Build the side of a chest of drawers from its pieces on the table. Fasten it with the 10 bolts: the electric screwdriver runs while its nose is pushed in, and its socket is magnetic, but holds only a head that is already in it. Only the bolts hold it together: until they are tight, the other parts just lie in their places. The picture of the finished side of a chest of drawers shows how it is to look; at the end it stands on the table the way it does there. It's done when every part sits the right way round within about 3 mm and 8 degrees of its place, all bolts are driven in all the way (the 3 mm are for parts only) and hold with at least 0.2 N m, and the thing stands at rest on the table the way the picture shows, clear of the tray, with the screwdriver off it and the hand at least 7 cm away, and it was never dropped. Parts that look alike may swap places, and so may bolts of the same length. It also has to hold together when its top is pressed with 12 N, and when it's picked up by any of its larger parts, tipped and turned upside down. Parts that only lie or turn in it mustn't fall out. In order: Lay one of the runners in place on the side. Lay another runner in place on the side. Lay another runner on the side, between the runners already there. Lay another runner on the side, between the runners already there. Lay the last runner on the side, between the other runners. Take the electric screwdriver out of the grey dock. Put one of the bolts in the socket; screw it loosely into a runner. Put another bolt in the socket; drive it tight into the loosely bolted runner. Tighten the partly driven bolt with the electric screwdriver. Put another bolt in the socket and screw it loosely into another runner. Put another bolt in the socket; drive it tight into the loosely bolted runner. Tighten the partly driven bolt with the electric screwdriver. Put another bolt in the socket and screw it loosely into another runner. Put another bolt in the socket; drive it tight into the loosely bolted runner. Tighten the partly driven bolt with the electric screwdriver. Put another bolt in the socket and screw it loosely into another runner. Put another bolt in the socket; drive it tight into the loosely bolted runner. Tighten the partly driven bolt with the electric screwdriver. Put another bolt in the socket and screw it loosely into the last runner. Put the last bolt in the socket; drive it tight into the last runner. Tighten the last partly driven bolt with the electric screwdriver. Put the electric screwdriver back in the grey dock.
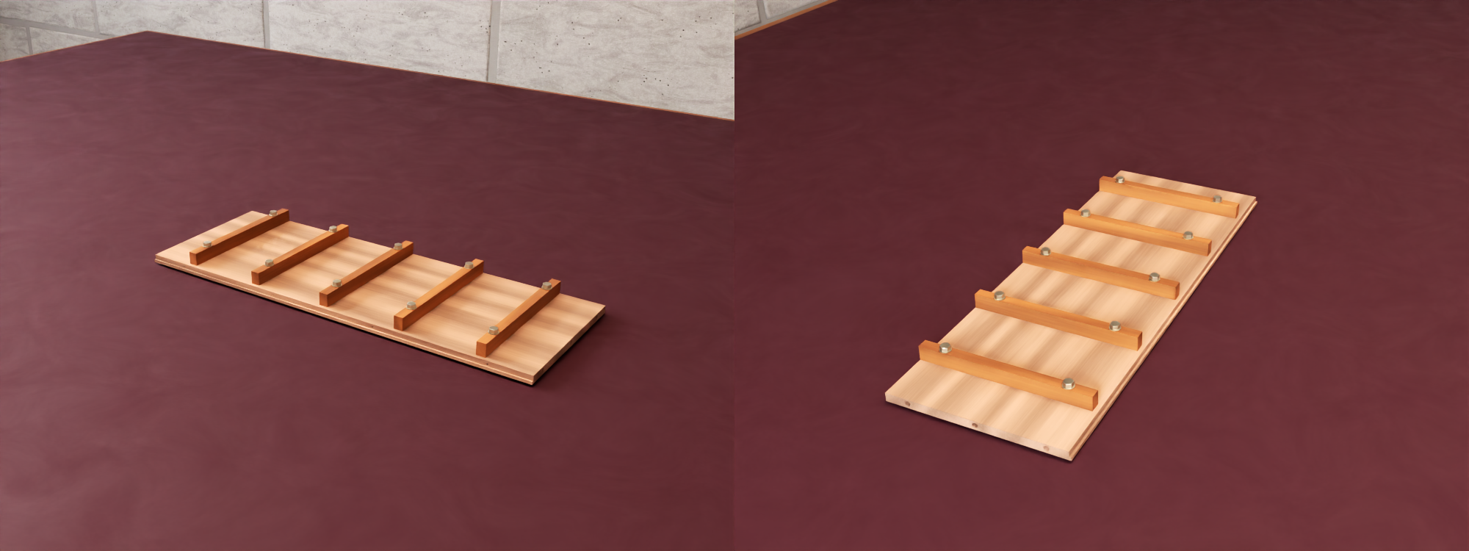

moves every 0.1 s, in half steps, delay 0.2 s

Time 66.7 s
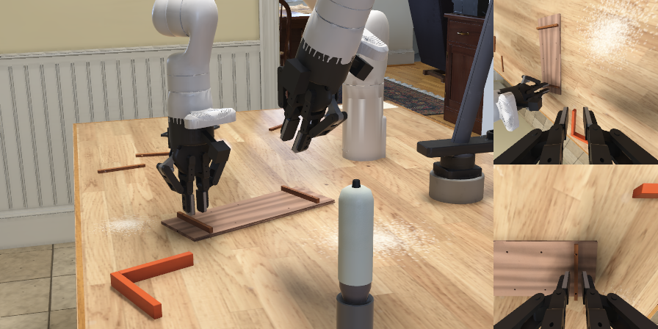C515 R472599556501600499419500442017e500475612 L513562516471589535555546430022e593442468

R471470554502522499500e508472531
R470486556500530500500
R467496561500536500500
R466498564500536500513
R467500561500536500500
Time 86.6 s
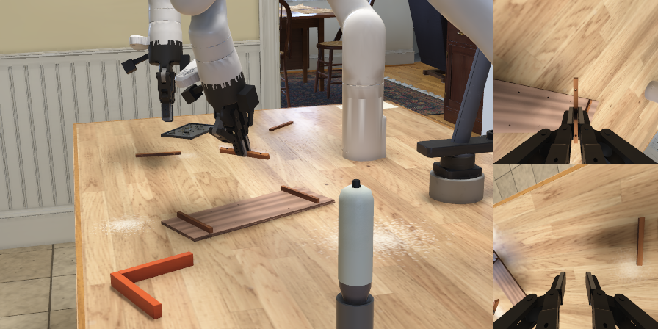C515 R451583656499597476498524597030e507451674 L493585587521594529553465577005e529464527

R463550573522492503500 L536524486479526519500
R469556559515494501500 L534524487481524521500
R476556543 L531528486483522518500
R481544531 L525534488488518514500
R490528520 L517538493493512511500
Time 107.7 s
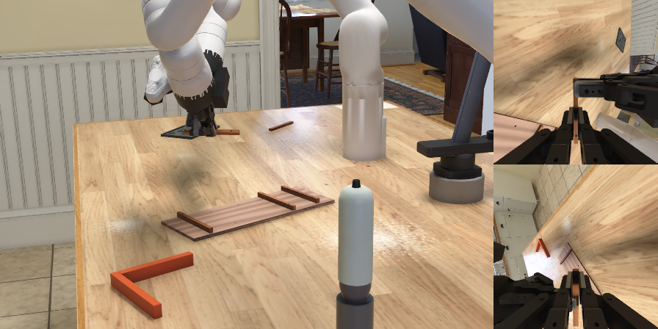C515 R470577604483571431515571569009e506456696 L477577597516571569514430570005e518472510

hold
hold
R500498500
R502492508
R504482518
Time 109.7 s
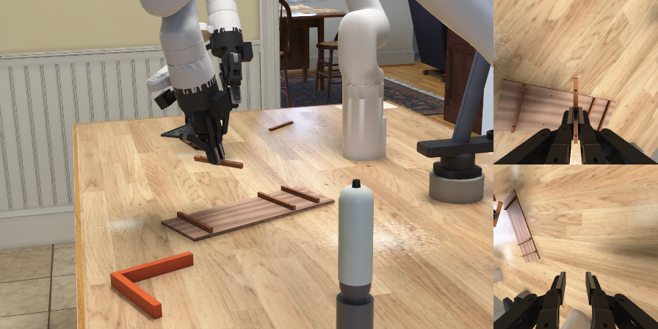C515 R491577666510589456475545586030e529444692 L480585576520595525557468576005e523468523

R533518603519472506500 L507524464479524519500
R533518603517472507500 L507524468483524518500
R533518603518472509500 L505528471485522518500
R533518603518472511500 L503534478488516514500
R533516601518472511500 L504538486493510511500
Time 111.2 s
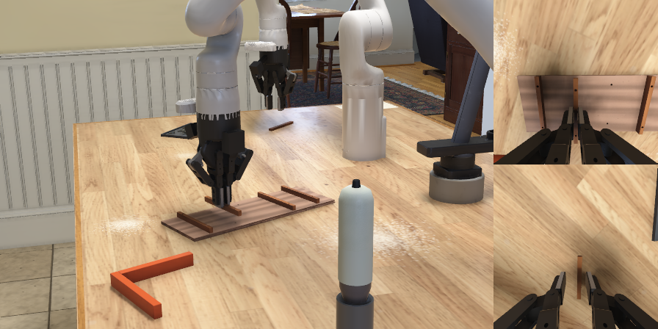C515 R515596742500600498419501558030e543447712 L482600565501600500581500558005e530465535

R503512510
hold
R500500500
hold
hold
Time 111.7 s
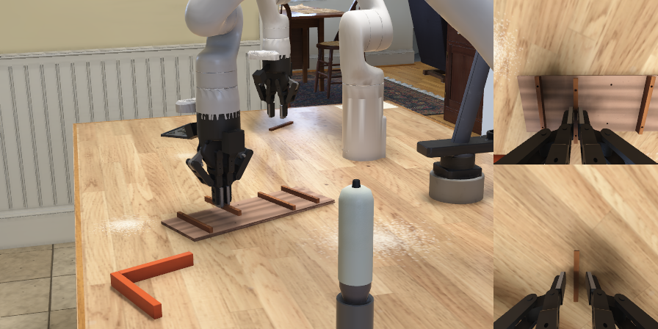C515 R517601746499600498419500558030e541451719 L482600565501600500581500558005e530465535

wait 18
L500502500
L500504500
L502508499
L500512500
L500514500
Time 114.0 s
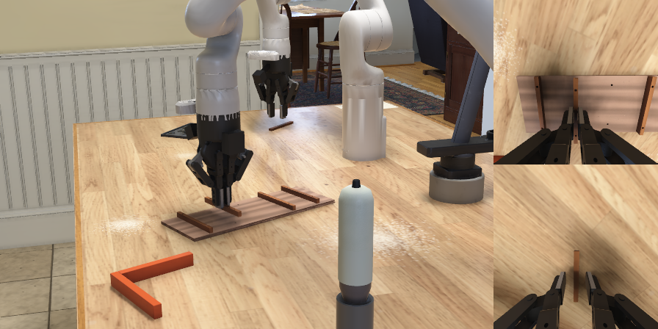C515 R516601746499600498419500558030e541451719 L482601565501600500581500558005e529466535

L500512500
L500510500
L502508499
L502506499
L500504500
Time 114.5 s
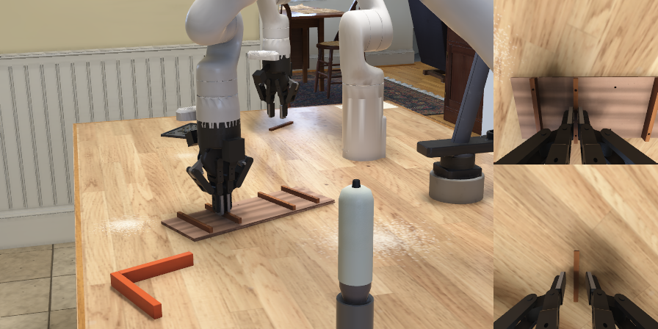C515 R516601746499600498419500558030e541451719 L482604565501600499581500558005e528467536

L500504500500500500514
L500504500500500500511
hold
L500502500
hold
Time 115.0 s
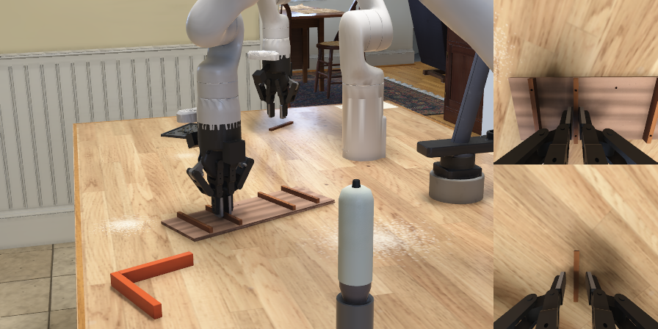C515 R516601746499600498419500558030e541451719 L483605565501600500581500558020e528467536

hold
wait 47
R497502499
R496504495
R492510488
R488518483
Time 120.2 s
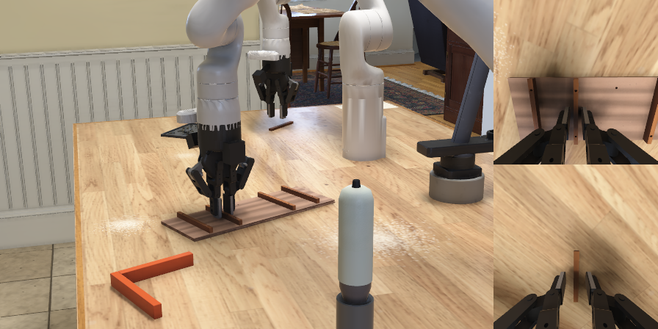C515 R516601746499600499419500558030e541451719 L482605565501600500581500558017e527468536

R486524482500502500500
R489524487
R493520492
R497514499
R500510500
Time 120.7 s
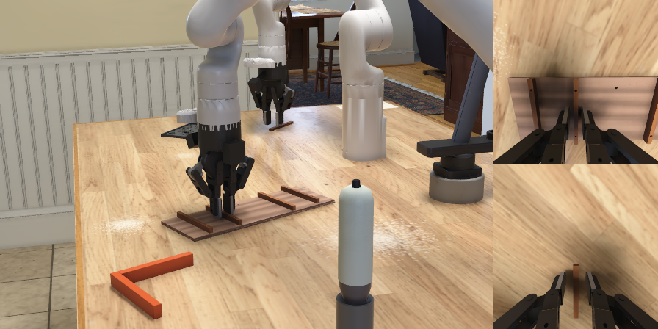C515 R514605742499600498419500559030e536454721 L482605565501600500581500558017e528468536

hold
hold
R500500500500500500470
hold
hold
hold
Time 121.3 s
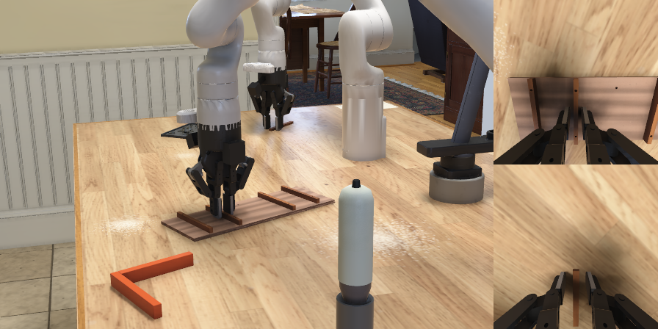C515 R513608742499600498419500559030e534455722 L482605565501600500581500558017e528468536

R500500500
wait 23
R500498500
R499488496
R498474492
R494454481
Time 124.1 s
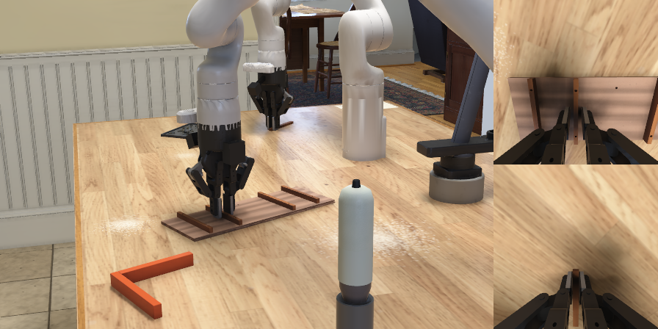C515 R513608742499600498419500559009e534455722 L482605565501600500581500558017e527468536

R490442468499504496500
R483448447496510493500
R478462425491516490500
R474476412490520489500
R472484406488524489500
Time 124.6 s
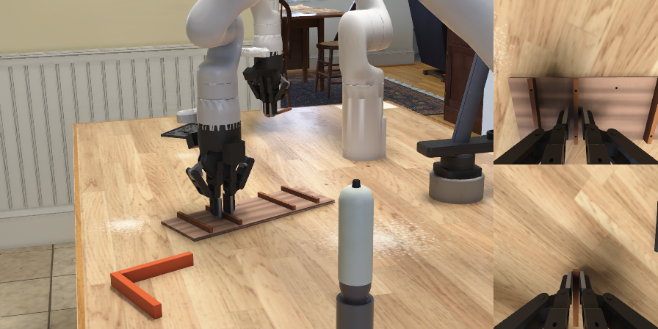C515 R511598736500600498421501561009e537448710 L482605565501600500581500558017e527468536

R470488402487524487500
R469488403486524490500 L500498500
R468488401486524490500 L500488500
R470488400484524490500 L501476502500498500500
R470488402484524490500 L501458504503496497500
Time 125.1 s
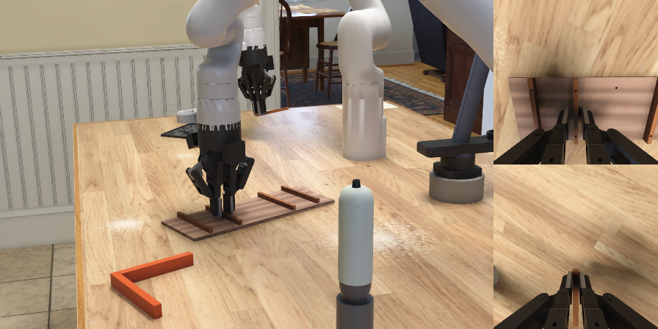C515 R504592712509599488435515575009e530445700 L482605565501600500581500558017e528468536

R469488405485524492500 L508448506506492494500
R469488403485524492500 L510450511509484489500
R469488403483524493500 L519462521513480483507
R470488402481524494500 L519468521517478480500
R469488405482524495500 L518468524519476479500
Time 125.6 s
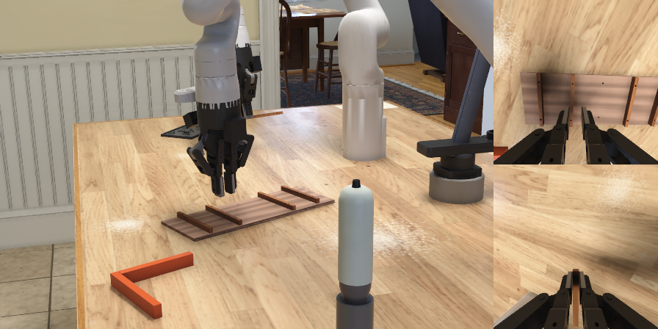C515 R496588685513595473455530584009e524446694 L483595566503600503578496562017e531463531

R469488403484524497500 L521470525519476481500
R468488401484526497500 L521470525520476483500
R468488401482526497500 L520470523522476482500
R467488404481524500500 L520468523524476484500
R467488404481524500500 L518468522523476486500
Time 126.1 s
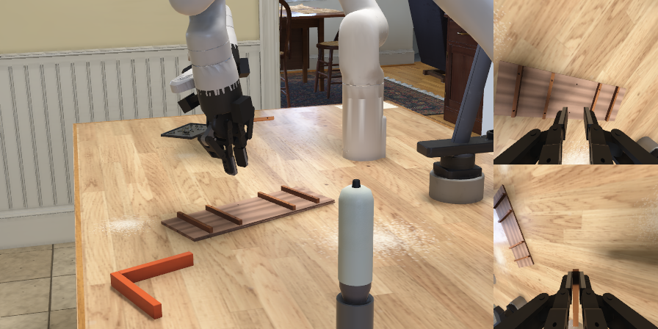C515 R487585656510589455479546587009e519447691 L489586572518596522559471576024e530462522

R467488405483526499500 L518466524523476486500
R467486405484526501500 L518468524525476486500
R468486407482526502500 L518468522525476488500
R472488412484524501500 L518468522524476490500e513488462
R473488418484522503500 L518470522523478493500
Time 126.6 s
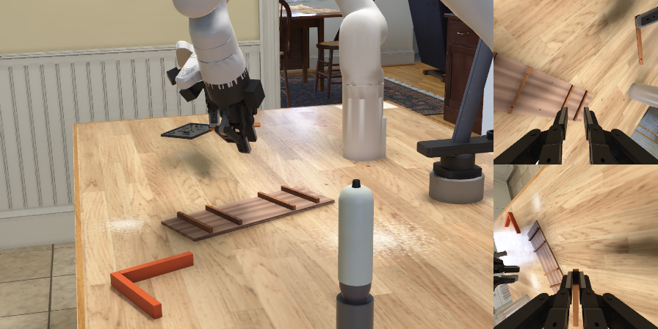C515 R478581629500581441500559581009e515449689 L494578578523586546536448578024e531459511

R475488428487518504500 L514480525521480493500
R478490440489516504500 L512492532519482494500
R483492455490514503500 L510516545513488496500
R489496472494510502500 L503542556508494498500
R492498488 L501552556
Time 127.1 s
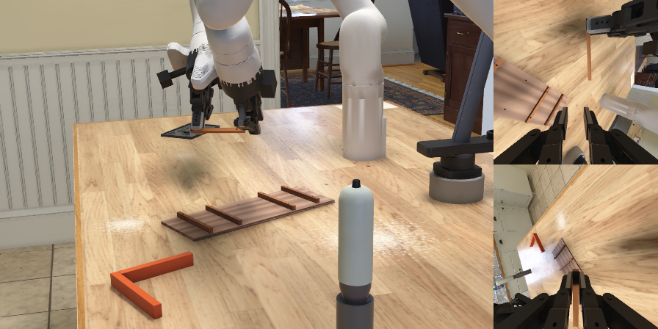C515 R471578608487573432513569571009e509453691 L499572585517573566517432571024e533457503

L499548549
L499534536501500502500
L501524523
L499512511
hold
